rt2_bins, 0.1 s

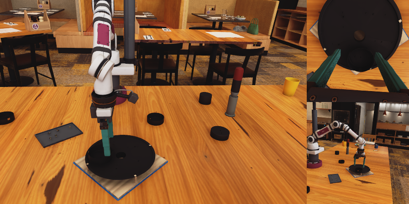R 491 17 81, -3 4 -100, 100 -7 -3, 80. Camera 1101 58 519, -89 13 -44, 13 99 4

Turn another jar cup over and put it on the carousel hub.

0 123 147 130 137 132 136 0
